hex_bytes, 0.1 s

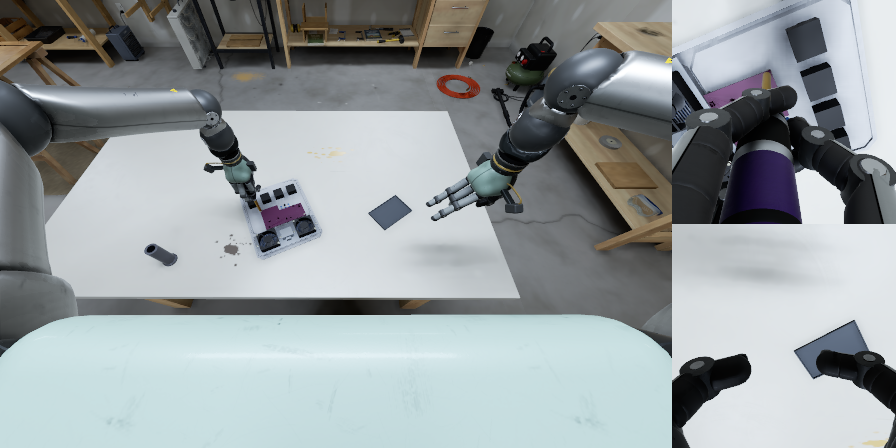R 341 482 325, 0 100 -1, -99 0 -17, 40, tips 0 -30 129, 23 103 129, 0 28 131, -23 96 135. L -291 609 485, 2 100 6, 1 -6 100, 24, tips 0 9 144, 23 -1 147, 0 -33 146, -23 10 139. Base. Head 0 60. Camera 749, 0 87 50, 100 0 0

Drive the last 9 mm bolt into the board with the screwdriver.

800800800800800800AE3800800800800800800800800800800800800800800800800800800ED4800800800800800800800800800800800800800800800800800
